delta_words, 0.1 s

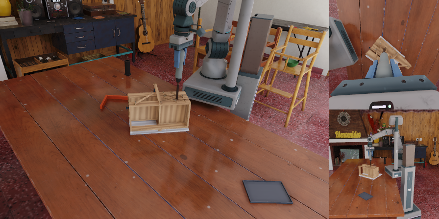R 79 344 949, 0 100 0, -58 0 -82, 35. Base. Camera 679, 2 52 85, 100 -4 0

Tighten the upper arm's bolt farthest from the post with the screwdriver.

R up 10 close 34 B500500500
